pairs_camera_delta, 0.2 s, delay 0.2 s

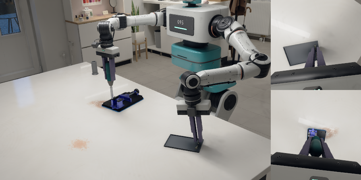R -131 -65 1543, 7 92 38, -72 -22 65, 35. L 260 201 1229, 19 93 32, 90 -3 -44, 9. Base. Camera 703, -6 -92 -38

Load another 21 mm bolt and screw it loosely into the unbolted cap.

R: position x=+0 y=+5 z=+2 rotation rx=+0.0 ry=+0.1 rz=-0.2 grip=-10 | L: position x=+0 y=+9 z=+5 rotation rx=+0.1 ry=+0.0 rz=+0.0 grip=+1 | base forward=+0 left=+0 turn_left=+0.0
